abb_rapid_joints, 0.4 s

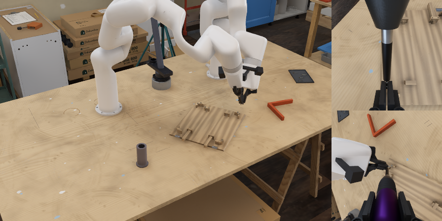R joints 18 23 10 90 33 72 -35, 517 36 241, -29 49 -82, 69 -49 -54, 35. L joints 4 -3 19 148 78 21 -108, 456 142 107, 29 -50 -82, -87 -50 0, 2. Camera 1516 -924 983, -71 45 -54, 53 85 0
T_ROB_R: MoveAbsJ [18.1,23.2,9.8,90.1,32.8,72.3,-35.3], vmax, fine, tool0;
T_ROB_R: g_MoveTo 34.8;
T_ROB_L: MoveAbsJ [4.3,-2.5,19.1,148.3,77.7,21.2,-107.6], vmax, fine, tool0;
T_ROB_L: g_MoveTo 1.7;

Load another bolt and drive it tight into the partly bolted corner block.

T_ROB_R: MoveAbsJ [18.1,23.2,9.8,90.1,32.9,72.5,-35.3], vmax, fine, tool0;
T_ROB_R: g_MoveTo 0.5;
T_ROB_L: MoveAbsJ [4.3,-2.8,19.1,148.1,77.0,21.3,-106.9], vmax, fine, tool0;
T_ROB_L: g_MoveTo 0.0;
